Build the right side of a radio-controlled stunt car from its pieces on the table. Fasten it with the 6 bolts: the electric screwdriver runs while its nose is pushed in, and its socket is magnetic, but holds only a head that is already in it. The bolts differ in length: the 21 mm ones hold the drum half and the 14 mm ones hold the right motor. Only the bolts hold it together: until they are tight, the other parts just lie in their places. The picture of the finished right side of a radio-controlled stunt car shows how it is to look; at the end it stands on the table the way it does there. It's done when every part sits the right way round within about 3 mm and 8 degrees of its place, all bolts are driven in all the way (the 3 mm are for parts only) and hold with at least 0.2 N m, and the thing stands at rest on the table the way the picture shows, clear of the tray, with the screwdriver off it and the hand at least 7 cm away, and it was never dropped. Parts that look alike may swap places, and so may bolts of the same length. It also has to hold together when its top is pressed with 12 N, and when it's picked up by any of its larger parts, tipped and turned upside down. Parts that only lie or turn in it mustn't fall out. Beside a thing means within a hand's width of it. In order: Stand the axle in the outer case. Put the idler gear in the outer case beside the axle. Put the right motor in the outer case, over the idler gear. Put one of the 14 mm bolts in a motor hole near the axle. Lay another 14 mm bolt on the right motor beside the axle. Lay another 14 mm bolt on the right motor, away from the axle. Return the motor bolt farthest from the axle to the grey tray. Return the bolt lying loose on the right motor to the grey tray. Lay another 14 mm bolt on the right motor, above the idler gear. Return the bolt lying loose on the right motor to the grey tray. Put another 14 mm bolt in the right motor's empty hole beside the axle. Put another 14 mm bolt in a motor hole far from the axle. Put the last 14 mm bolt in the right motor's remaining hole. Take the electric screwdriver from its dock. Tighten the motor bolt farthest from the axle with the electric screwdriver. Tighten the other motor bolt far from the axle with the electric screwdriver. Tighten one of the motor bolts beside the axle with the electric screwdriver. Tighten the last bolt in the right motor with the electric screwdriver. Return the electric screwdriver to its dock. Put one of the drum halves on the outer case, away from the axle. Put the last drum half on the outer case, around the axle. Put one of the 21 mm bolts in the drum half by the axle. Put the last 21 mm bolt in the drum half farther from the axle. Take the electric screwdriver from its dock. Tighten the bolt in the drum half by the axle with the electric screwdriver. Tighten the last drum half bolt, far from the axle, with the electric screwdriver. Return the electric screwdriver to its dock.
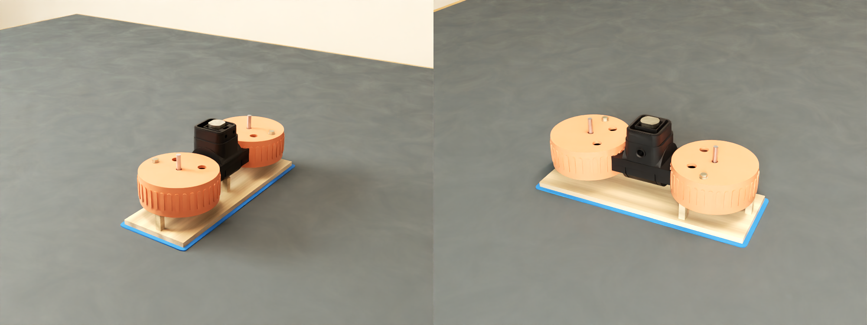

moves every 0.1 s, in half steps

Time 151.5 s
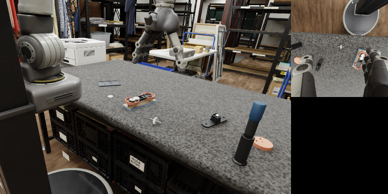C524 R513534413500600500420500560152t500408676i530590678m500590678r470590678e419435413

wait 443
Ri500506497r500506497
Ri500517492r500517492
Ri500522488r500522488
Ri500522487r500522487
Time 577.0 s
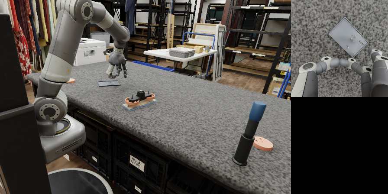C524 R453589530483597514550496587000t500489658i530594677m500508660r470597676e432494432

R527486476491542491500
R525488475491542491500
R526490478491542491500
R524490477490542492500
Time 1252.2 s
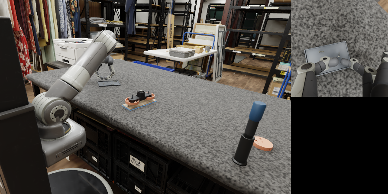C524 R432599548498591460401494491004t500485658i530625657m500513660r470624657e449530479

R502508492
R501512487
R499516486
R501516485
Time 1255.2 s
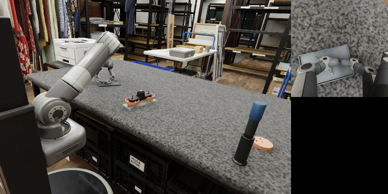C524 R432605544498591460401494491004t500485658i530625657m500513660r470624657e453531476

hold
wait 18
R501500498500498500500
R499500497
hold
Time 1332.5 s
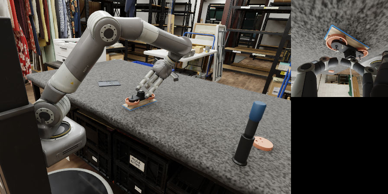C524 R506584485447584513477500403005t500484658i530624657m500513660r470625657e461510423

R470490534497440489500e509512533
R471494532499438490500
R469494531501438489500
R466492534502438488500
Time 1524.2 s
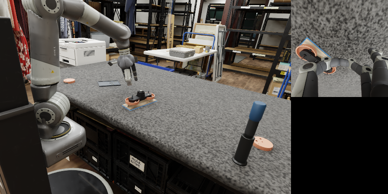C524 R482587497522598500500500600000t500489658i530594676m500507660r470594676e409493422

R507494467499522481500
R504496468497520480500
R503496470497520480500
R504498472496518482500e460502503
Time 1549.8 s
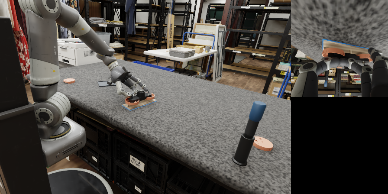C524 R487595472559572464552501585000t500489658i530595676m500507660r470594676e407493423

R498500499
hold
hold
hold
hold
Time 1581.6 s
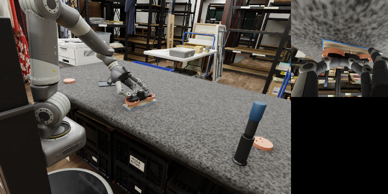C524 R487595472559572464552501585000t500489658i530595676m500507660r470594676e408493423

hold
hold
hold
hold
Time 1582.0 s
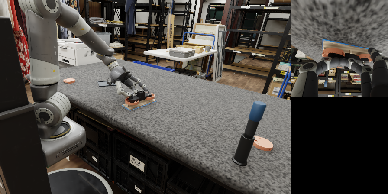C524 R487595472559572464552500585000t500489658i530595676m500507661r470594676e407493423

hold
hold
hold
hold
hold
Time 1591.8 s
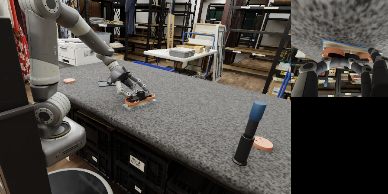C524 R487595472559572464552500585000t500489658i530595676m500507661r470594676e407493423

hold
hold
hold
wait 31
R499500497
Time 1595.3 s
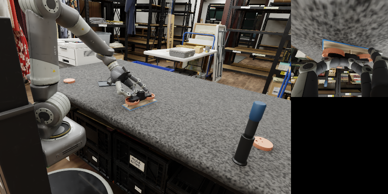C524 R487595472559572464552501585000t500489658i530595676m500507661r470594676e407493423

R499498497
R500498500
R502496501
hold
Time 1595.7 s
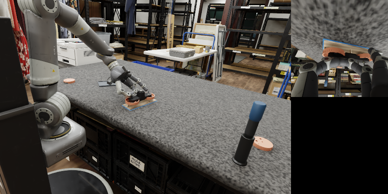C524 R487594472559572464552501585000t500489658i530595676m500507661r470594676e406493423

R500496500
hold
hold
hold
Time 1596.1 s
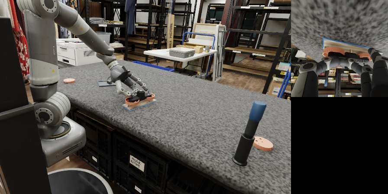C524 R487594472559572464552501585000t500489658i530595676m500507661r470594676e406493423

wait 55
R500502500
hold
R500502500
R500502500502502501500
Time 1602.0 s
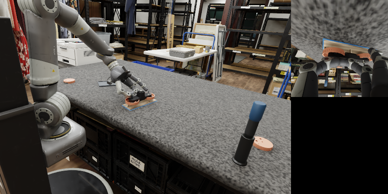C524 R487594472558573464552500585000t500489658i530595676m500507661r470594676e406493423

R500504500
R502502501500500500500
hold
R500500500
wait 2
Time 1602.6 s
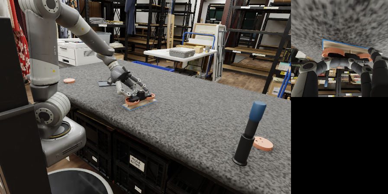C524 R487595472558573464553500585000t500489658i530595676m500507661r470594676e407493423

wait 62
R499500497
hold
hold
hold
hold
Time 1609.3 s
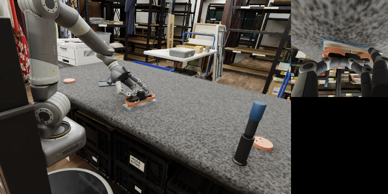C524 R487595472558573464553500585000t500489658i530595676m500507661r470594676e407493423

hold
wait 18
R499502502
hold
hold
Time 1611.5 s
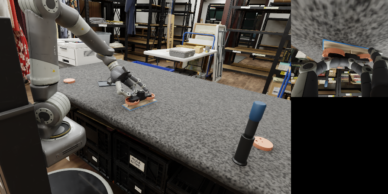C524 R487595472558573464553500585000t500489658i530595676m500507661r470594676e407493423

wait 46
R500500500
hold
R502498501
R500496500
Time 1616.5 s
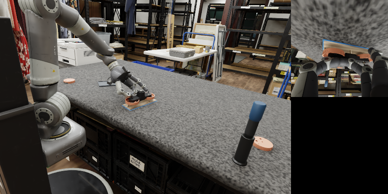C524 R487595472558573464553500585000t500489658i530595676m500507661r470594676e407493423

R500496500
R498494499
R499494502
R497494501
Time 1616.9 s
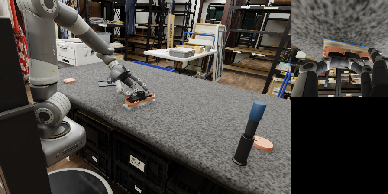C524 R486593472558573464553500585000t500489658i530595676m500507661r470594676e406493423

hold
R500498500
hold
hold
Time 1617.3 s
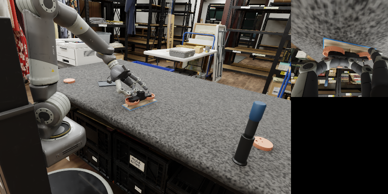C524 R486593472558573464553500585000t500489658i530595676m500507661r470594676e405493423

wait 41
R500498500
R500492500
R498486499
R496482503502500501500
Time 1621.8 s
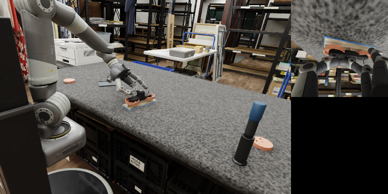C524 R486591472558573464553500585000t500489658i530595676m500507661r470594676e403493423

R494478511504498502500
R489476517504498505500
R483480523505496507500
R480486528508496511500
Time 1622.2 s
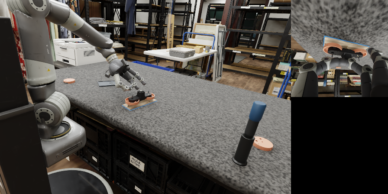C524 R483586477556577468551499586000t500489658i530595676m500507661r470594676e398494422

R475494534510496515500
R472500539512494516500
R471504541512492516500
R470506543512492516500
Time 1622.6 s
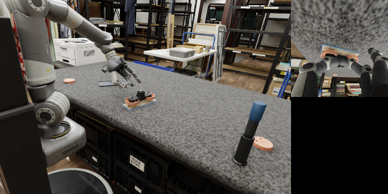C524 R476587486548585478546497589000t500489658i530595676m500507661r470594676e397494421

R469506544511494517500
R470506543511494517500
R470506543512492516500
R468506542511492517500
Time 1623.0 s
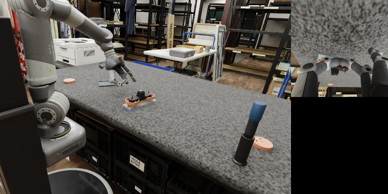C524 R469588495538592487542496591000t500489658i530595676m500507661r470594676e400493421

R468506542511494517500
R470506543511494517500
R469504544511492517500
R471506545511492517500
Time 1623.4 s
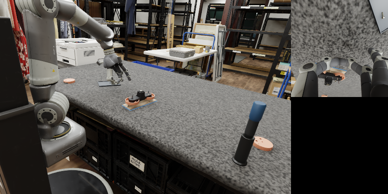C524 R462590505526596496538494592000t500489658i530595676m500507661r470594676e405493422

R472508542511492517500
R472508542510492519500
R471508541510492519500
R470508543511492517500
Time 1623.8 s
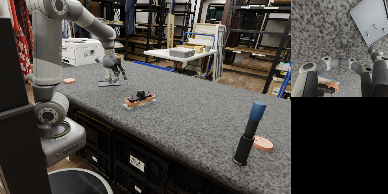C524 R455592515512599504533492594000t500489658i530595676m500507661r470594676e413494424

R467506543509492516500
R467506543508492518500
R471506544510492519500e549508511
R472508542510492519500
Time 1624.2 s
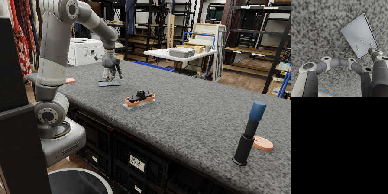C524 R448593525499599511528490595000t500489658i530595676m500507661r470594676e422495426

R472508542508492518500
R469508544508490518500
R471508545508490518500
R470508543508492518500
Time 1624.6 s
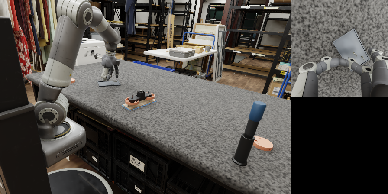C524 R441595535484598515523489597000t500489658i530595676m500507661r470594676e434498431

R470508543508492518500
R470508543507492520500
R474510543508492518500
R475512537507492516500
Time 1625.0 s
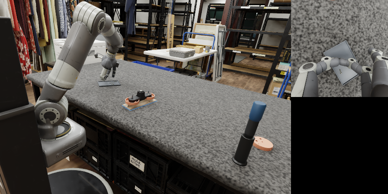C524 R434597544470594519518486597000t500489658i530595676m500507661r470594676e444503437

R477512529504494514500
R483512523503496511500
R489510517503498506500
R493508508503498504500
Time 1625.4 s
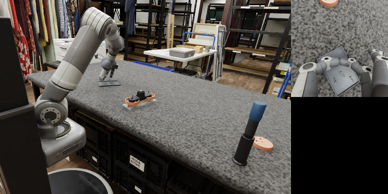C524 R430599549463591519516486598000t500489658i530595676m500507661r470594676e450508441

hold
hold
R500500500
hold
hold
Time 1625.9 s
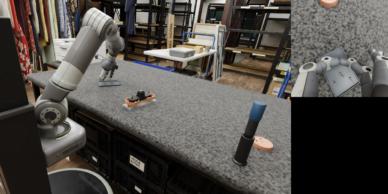C524 R430600549463591520516485598000t500489658i530595676m500507661r470594676e451508441

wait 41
R500502500
R498504499502500501500
R499508497504500500500
R500512496
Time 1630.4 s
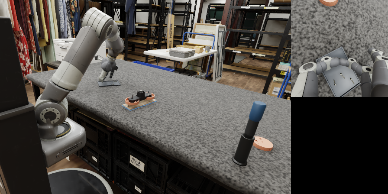C524 R430601549463590521516484597000t500489658i530595676m500507661r470594676e451508441

R501516498505500498500
R500518500
R498512499503500499500
R498510499
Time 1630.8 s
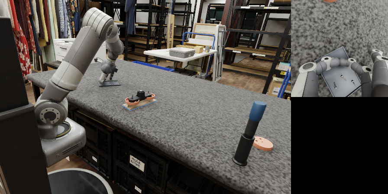C524 R430604549463590523516481597000t500489658i530595676m500507661r470594676e452508440

R500506500
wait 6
Rt500510493m500484490
Rt500515489i500501499m500477483r500502500
Rt500515490i500501500m500477484r500501500
Rt500507496m500489494
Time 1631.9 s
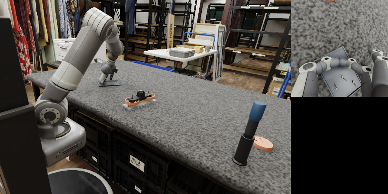C524 R430605549463590524516481597000t500489658i530595676m500507661r470596676e452508440

Rt500499500i500499500m500501500
Rt500498500m500502500
Rt500496500m500503500
Rt500497500m500503500
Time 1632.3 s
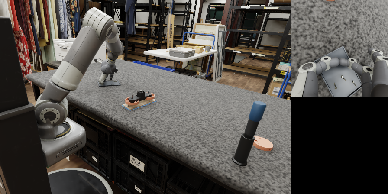C524 R430605549463590524516481597000t500487658i530594676m500509661r470596676e452508440

hold
Rr500499500
Rm500501500
Rt500499500m500501500r500498500
Rm500501500
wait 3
Rr500499501
hold
hold
R500498500r500498501
R503494499497500501500
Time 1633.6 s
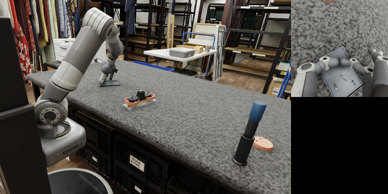C524 R430605549463590524516481597004t500485658i530594676m500512661r470594676e452508440

R509488500493500501500
R514484499489500503500i500508497m500501499r500507497
R517482498487500502500i500518491r500519490
R516482495486500501500i500517490r500520489
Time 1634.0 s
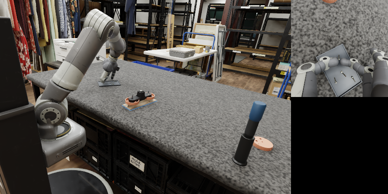C524 R433602548462591517516488598004t500485658i530603673m500513660r470601673e453509442

R513486498487500502500i500516489r500518488
R510492499492500502500i500514490r500514490
Rr500510492
Ri500506495r500506495
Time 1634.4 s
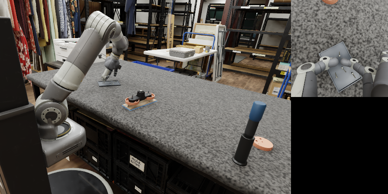C524 R435599547461591512517494598005t500485658i530622659m500513660r470622660e453510445

R500500500
Ri500502498
Ri500504496r500501499
hold
hold
Ri500503497
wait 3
Ri500503497
hold
hold
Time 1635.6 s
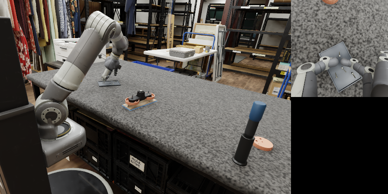C524 R435599548461591512516494598005t500485658i530620661m500513660r470625657e453511445

Ri500503497
hold
Ri500503497
Ri500503497
Ri500503497
Ri500503497
Ri500503497
hold
Ri500505496
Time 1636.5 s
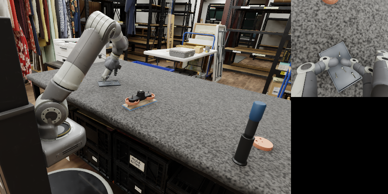C524 R435599548461591512516494598005t500485658i530615665m500513660r470625657e453511445

Ri500506495
hold
Ri500505496
Ri500505496
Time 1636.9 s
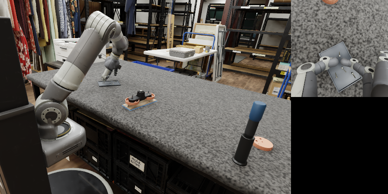C524 R435599548461591512516494598005t500485658i530620661m500513660r470625657e453511445

Ri500505496
Ri500503497
hold
hold
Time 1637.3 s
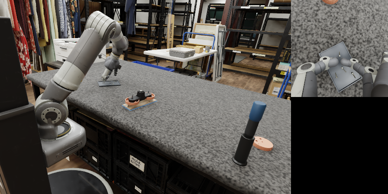C524 R435599548461591512516494598005t500485658i530624657m500513660r470625657e453511445

Ri500501499
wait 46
R497502501498498499500
R495504502
R490510501500498500500
